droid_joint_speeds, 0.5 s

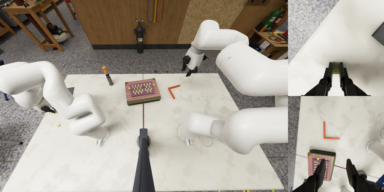R joints -17 -28 17 126 8 82 67, 400 -298 330, 0 1 -100, -94 -34 0, 50. L joints -28 28 -39 124 29 37 -42, 255 773 27, 0 -1 -100, 70 -71 0, 16. Camera -91 -1 794, 53 -1 -85, -1 -100 0

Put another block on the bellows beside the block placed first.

[0.00, 0.00, 0.00, 0.00, 0.00, 0.00, 0.00, 0.44, 0.07, -0.04, -0.09, 0.00, -0.03, 0.06, 0.02, 1.00]
